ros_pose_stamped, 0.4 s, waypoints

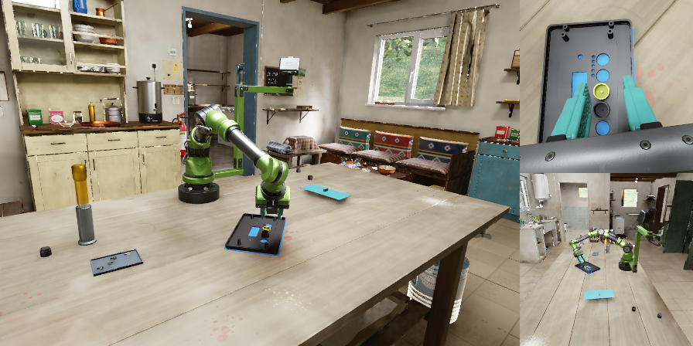R 450 15 77, -49 40 -77, 64 77 0, 39. Camera 1120 -569 438, -76 60 -25, 61 79 3
pose: {position: {x: 0.4501, y: 0.0151, z: 0.0768}, orientation: {x: -0.318, y: -0.887, z: -0.115, w: 0.315}}
gripper: {position: 0.0389}

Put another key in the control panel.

pose: {position: {x: 0.4365, y: 0.0929, z: 0.0803}, orientation: {x: -0.135, y: -0.952, z: -0.038, w: 0.272}}
gripper: {position: 0.0449}
